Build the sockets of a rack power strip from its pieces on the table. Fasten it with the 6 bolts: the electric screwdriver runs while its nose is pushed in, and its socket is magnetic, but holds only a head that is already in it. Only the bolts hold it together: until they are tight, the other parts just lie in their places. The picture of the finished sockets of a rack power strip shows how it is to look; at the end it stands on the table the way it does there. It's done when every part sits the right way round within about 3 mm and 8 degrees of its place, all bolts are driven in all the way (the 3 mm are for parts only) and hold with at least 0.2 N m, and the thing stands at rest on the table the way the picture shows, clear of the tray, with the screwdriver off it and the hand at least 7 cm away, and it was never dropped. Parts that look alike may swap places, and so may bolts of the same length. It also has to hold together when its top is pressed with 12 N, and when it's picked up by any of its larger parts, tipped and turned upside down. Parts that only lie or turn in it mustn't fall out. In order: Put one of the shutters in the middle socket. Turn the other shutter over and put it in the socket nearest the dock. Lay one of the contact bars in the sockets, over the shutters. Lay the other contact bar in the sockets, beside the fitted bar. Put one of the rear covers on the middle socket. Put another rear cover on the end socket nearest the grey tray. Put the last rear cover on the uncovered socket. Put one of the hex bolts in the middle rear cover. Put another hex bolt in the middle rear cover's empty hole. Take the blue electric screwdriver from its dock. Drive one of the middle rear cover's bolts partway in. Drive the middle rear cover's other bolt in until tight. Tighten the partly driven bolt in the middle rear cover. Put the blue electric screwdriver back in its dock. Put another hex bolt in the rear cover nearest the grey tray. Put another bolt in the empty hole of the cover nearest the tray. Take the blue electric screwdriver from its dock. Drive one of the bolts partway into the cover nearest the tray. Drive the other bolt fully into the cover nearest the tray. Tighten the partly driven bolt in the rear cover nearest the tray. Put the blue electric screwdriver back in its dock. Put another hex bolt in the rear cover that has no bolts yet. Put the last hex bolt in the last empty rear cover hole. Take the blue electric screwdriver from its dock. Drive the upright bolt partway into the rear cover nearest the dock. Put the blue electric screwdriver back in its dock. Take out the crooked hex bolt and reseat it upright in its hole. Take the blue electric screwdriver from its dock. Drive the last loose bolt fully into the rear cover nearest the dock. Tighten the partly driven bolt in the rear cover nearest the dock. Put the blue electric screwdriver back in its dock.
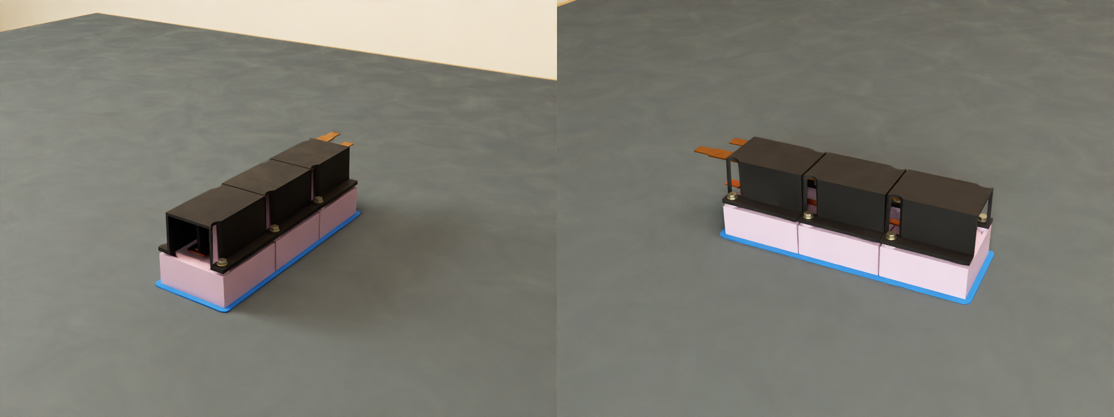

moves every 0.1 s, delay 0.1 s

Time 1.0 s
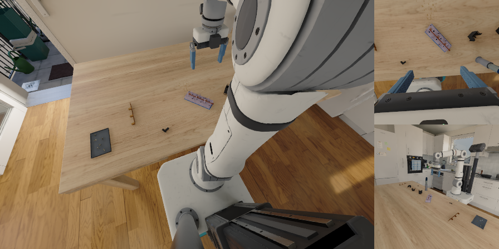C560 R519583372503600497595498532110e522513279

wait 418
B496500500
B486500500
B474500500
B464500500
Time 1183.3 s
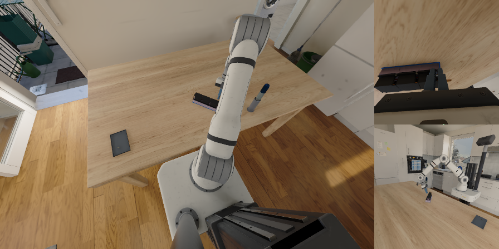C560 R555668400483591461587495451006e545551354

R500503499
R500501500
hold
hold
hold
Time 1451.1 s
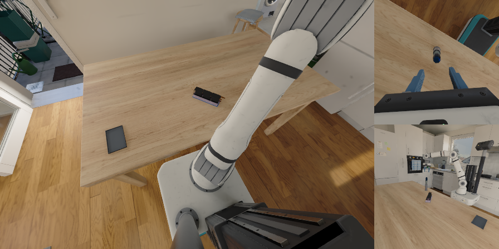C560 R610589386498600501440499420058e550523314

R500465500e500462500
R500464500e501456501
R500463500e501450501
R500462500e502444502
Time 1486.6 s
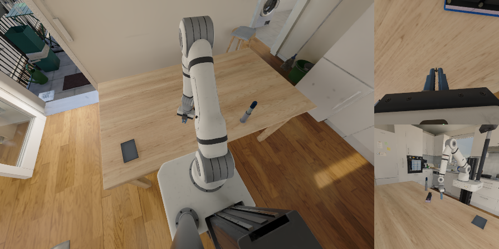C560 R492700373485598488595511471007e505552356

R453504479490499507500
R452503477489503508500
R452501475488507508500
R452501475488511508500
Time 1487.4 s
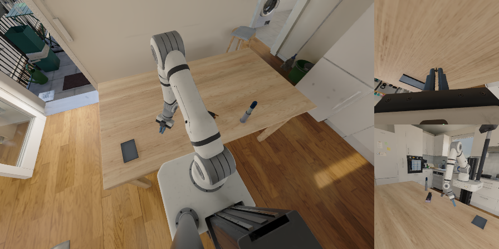C560 R452703353462584462586518452007e483562355

R456501470486516508500
R457500471486516507500
R458501470486516507500
R459501470486516507500
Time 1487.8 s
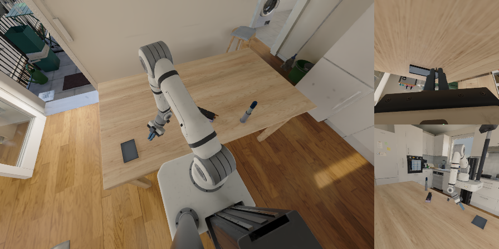C560 R434704340445571456572513432007e472569353

R460502470487517506500
R460501470488517506500
R462501470489516506500
R467503473491514506500
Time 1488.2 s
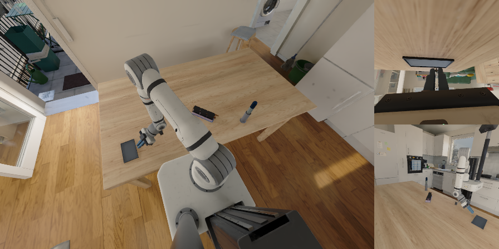C560 R417705327429557458553504415007e459576347

R473506479493512505500
R481509487496508504500
R490511492498504502500
R496511497499502501500
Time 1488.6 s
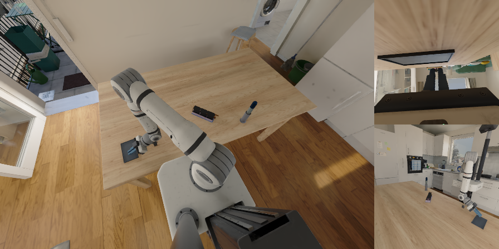C560 R405707318419548465538498408007e448584339

R499510499
R500508500
R500505500
R500503500
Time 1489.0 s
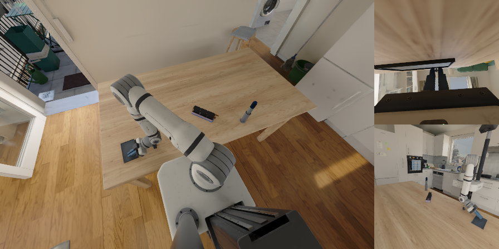C560 R404712317418547466537497407007e446589338

hold
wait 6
R500500500500500500514
R500500500500500500507
hold
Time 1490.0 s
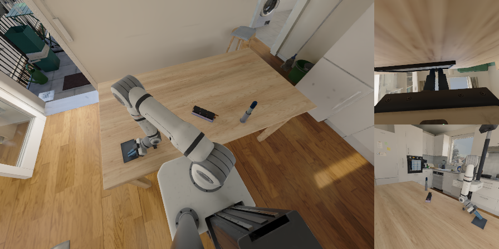C560 R404712317418547466537497407007e445590338

hold
hold
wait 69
R500498500
R500496500
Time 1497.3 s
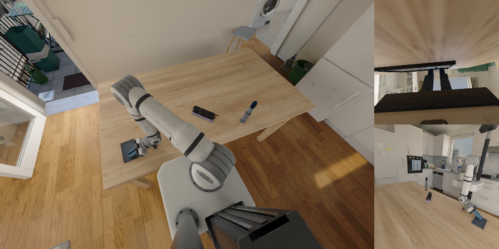C560 R404712317418547466537497407014e445590338

R500494500
R501491499
R501488499
R500487500
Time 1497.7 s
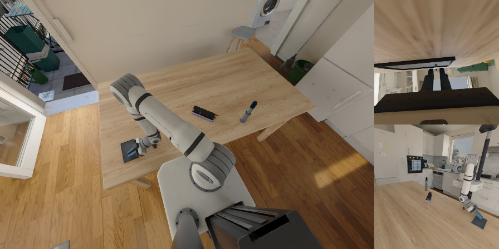C560 R404710317418547466537497407014e446587338

R499489501
R500492500
R500495500
hold
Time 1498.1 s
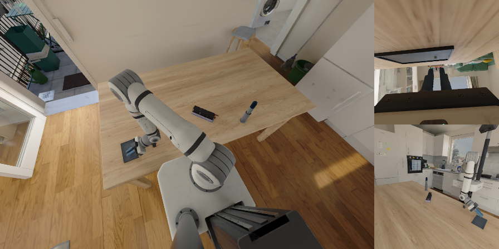C560 R404706317418547466537497407014e447583337

hold
R500500500
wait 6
R500499500
hold
Re504499497
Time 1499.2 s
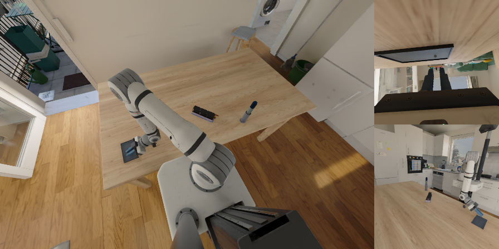C560 R404705317418547466537497407014e447582337

hold
Re505499495
hold
Re506500495
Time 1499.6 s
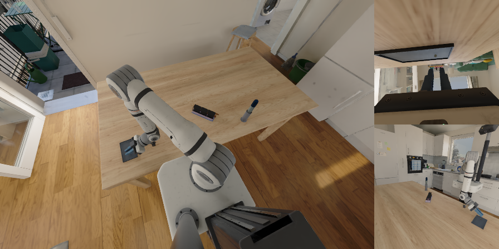C560 R404700317418547466537497407014e448577336

Re507499494
hold
Re508498494
R500499500e509499493
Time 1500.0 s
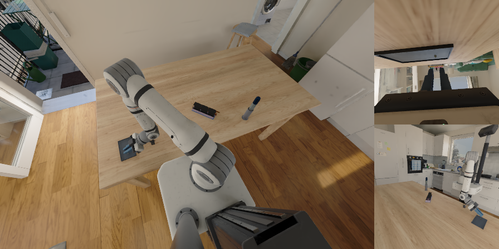C560 R404694317418547466537497407014e450572335

Re512501490
Re516501487
Re521501484
Re525502480
Re530502476
Re536503472
Re541504468
Re547505463
Re553506458
Re560508453
Re566510448
Re573512443
Re580514438
Re586517433
Re593519428
Re600522422
Re606526417
Re613529412
Re619532408
Re624536403
Re630539399
Re635542395
Re640546391
Re644549388
Re648552385
Re652554382
R500501500e654557380
Re657559378
Re659561377
Re660562375
Re662563375
Re662563374
Re662563374
Re662563374
Re662563374
Re662563374
Re662563374
Re662563374
Re662563374
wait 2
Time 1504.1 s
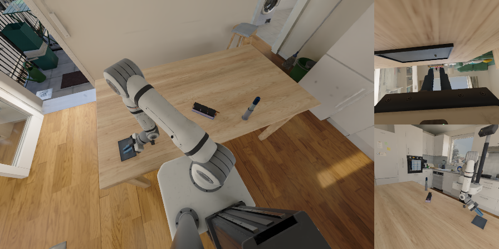C560 R404695317418547466537497407014e450572335

hold
hold
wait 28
R500497499502499501500
R500494499505496502500
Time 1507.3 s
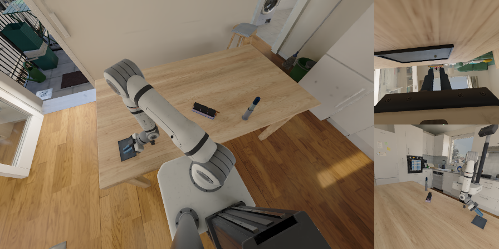C560 R404695317418547466537497407014e450572335

R499489499511492504500
R499484499515489506500
R498479498518487507500
R498478498520485508500
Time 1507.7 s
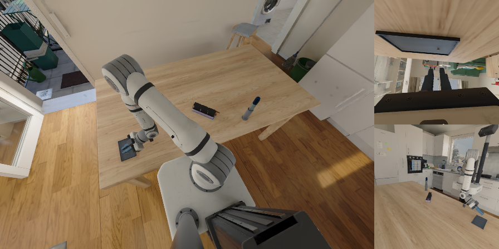C560 R403690316419547464548516414014e452568333

R498477498521484508500
R499477499522484508500
R498478499522484509500
R497478498521484509500
